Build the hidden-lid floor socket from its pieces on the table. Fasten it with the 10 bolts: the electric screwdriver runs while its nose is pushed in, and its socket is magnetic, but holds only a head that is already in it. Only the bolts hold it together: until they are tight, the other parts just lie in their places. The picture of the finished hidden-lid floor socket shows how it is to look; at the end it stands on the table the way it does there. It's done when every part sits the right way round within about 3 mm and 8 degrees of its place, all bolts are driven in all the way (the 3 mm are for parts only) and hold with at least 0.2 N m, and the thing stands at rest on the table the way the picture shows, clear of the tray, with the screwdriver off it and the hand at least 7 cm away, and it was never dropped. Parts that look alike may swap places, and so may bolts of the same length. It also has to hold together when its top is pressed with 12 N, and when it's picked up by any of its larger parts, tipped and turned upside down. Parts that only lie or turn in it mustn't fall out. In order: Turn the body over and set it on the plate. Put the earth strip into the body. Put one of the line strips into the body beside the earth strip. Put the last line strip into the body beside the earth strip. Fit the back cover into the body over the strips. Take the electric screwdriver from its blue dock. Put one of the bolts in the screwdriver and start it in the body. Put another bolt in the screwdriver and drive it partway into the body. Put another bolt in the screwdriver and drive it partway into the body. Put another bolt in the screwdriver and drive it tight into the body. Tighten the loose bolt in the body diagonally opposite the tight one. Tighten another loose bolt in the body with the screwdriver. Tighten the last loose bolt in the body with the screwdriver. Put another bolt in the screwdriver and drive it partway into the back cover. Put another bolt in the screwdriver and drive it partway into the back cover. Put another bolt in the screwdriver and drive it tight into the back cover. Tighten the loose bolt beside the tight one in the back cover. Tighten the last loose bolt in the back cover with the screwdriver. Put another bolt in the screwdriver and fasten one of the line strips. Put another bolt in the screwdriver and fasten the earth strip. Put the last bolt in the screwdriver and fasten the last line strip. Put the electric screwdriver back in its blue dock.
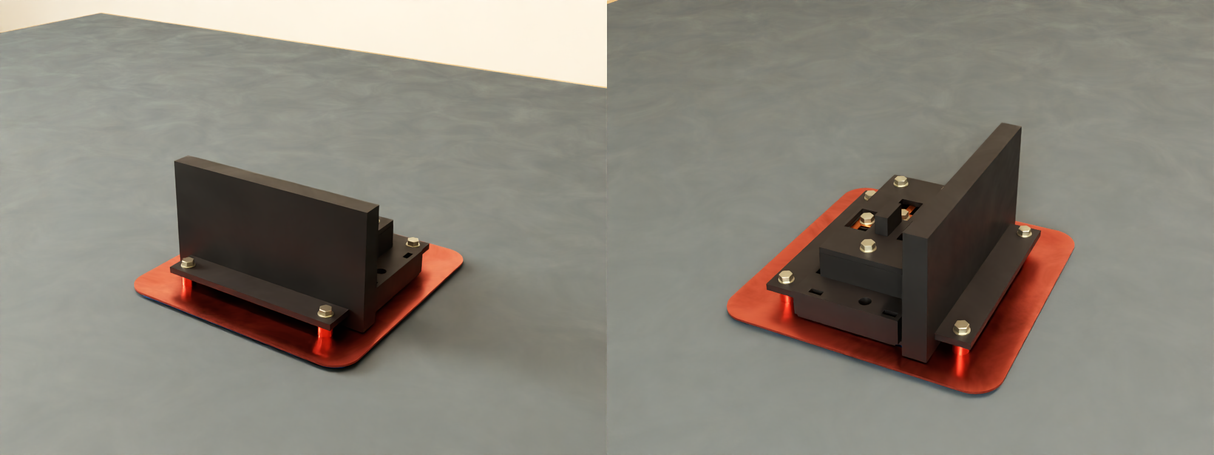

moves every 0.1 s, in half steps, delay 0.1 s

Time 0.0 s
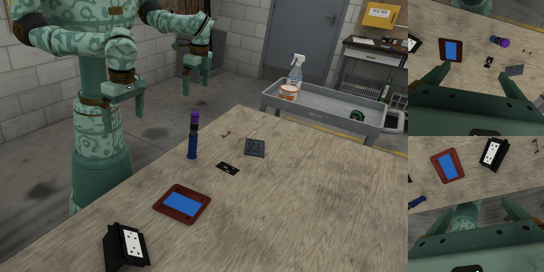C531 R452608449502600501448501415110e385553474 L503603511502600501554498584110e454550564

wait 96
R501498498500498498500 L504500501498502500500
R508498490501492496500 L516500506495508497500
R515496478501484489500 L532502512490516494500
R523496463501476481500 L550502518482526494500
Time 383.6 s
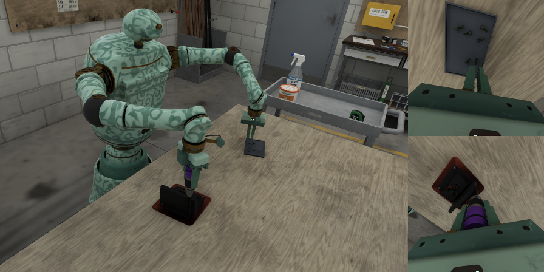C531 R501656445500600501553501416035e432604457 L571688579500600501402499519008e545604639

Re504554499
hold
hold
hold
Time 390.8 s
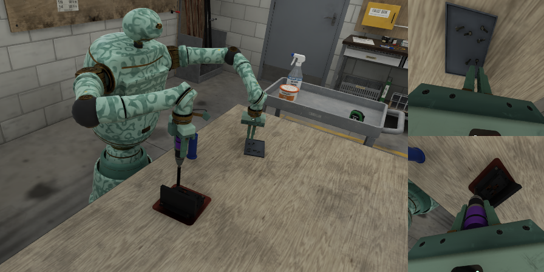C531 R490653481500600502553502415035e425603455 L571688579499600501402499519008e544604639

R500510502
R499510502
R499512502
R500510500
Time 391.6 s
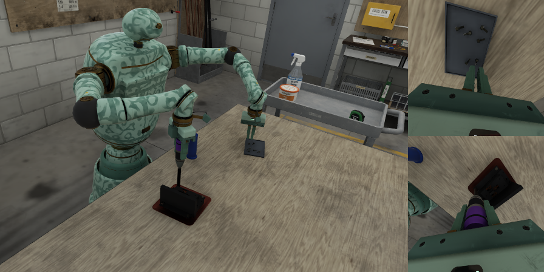C531 R490655481499600501553501415035e425605455 L571688579499600501402499519008e544604639

R498510500
hold
R498512500
hold
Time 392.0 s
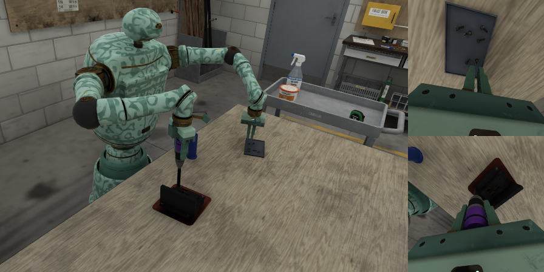C531 R490655481500600501553501415035e425605455 L571688579499600501402499519008e544604639

hold
hold
hold
hold
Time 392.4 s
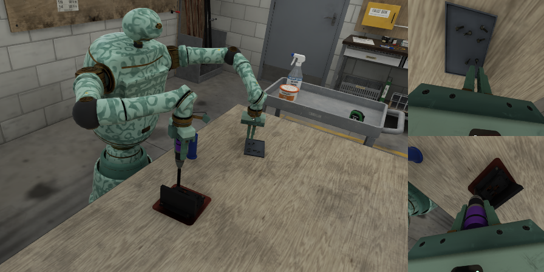C531 R490655481500600501553501415035e425605455 L571688579500600501402499519008e544604639

R500506500
R500510502500502500500
hold
R498510500
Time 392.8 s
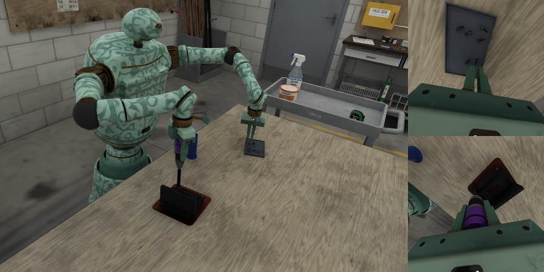C531 R490656481499600501554501416035e425605455 L571688579500600501402499519008e544604639

hold
hold
R500512500
hold
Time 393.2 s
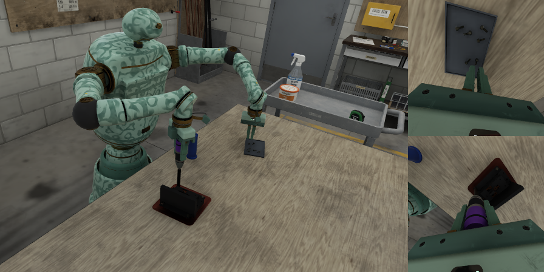C531 R490656481500600501554501416035e425605455 L571688579500600501402499519008e544604639

hold
hold
Re496490499
hold
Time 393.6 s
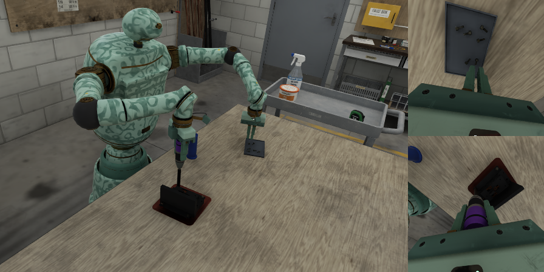C531 R490656481499600501554501416035e425605455 L571688579500600501402499519008e544604639

hold
hold
hold
hold
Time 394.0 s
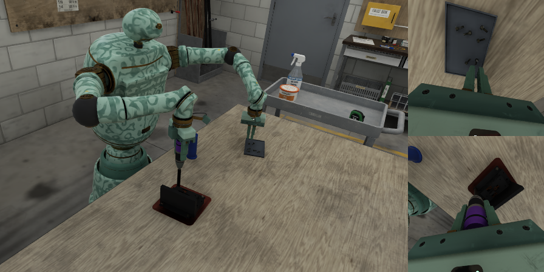C531 R490656481499600501554501416035e425603455 L571688579500600501402499519008e545604639

R498508500
R498506500
R498500500
R498492500
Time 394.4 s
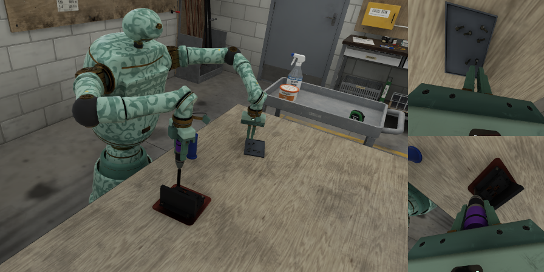C531 R490656481500600501554501416035e425603455 L571688579499600501402499519008e545604639

R498486500
R500478500500498500500
R505466497500488500500
R511468495500474500500
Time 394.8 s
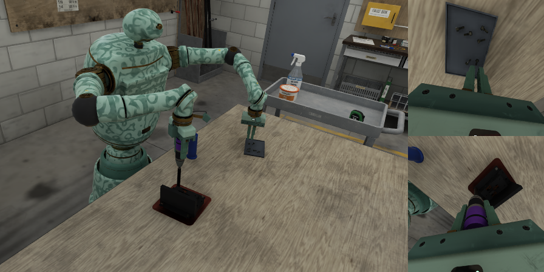C531 R490654481499600501554501416035e425602455 L571688579499600501402499519008e545604639

R522478488500458500500
R531486484500442500500
R533492483500434500500
R535494483500428498500
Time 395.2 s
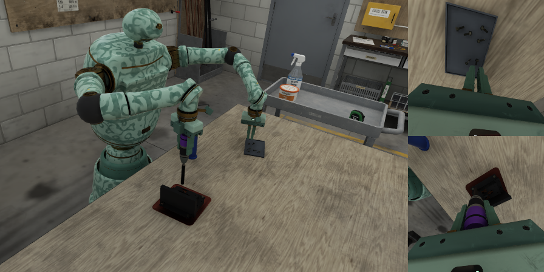C531 R495649478499600501577502436035e429601456 L571688579499600501402499519008e545604639

R537494482500424498500
R539494482500424498500
R539494482500424498500
R538494480500426498500
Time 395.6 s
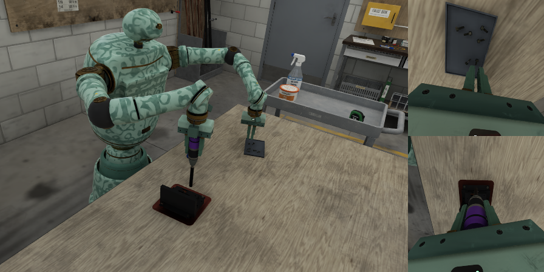C531 R503648473499600501599502486035e436606459 L571688579500600501402499519008e545604639

R534498481498430499500
R530504482498434499500
R523512486498448500500
R516518492500466500500
